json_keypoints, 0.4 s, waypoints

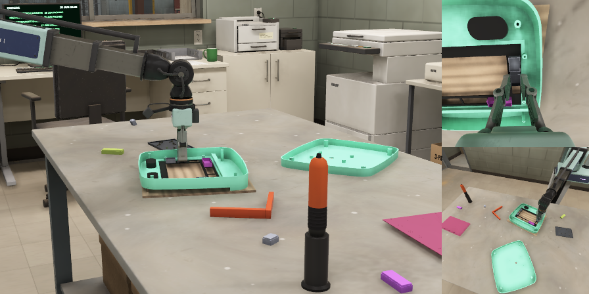R 656 -220 37, -1 0 -100, 27 96 0, 19. Base. Camera 71 -1856 473, 38 89 -23, 92 -40 -1
{"arm": {"points": [657.8, -219.6, 157.3, 651.1, -238.5, 37.4, 661.7, -201.0, 37.2]}, "base": [0.0, 0.0, 0.000]}

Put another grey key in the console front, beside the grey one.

{"arm": {"points": [659.0, -219.2, 155.6, 650.0, -244.5, 35.7, 664.4, -193.3, 35.6]}}
